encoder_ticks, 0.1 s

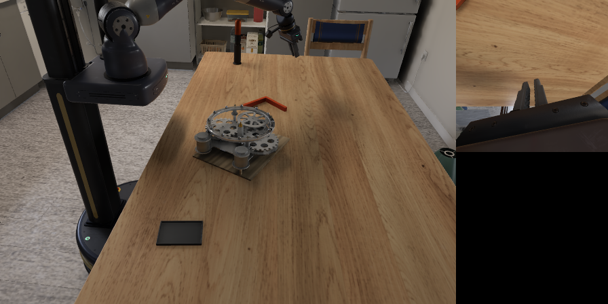R joints -34 73 36 -2 46 6, 677 412 937, 36 20 -91, -49 87 0, 12. Torso joints 594. Base. Camera 545 -1093 1439, -9 81 -57, 99 11 1
1658,2882,2459,2020,2572,2118,12,594,0,0,2048

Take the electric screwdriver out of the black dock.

1658,2884,2456,2020,2573,2117,12,594,10,50,2048
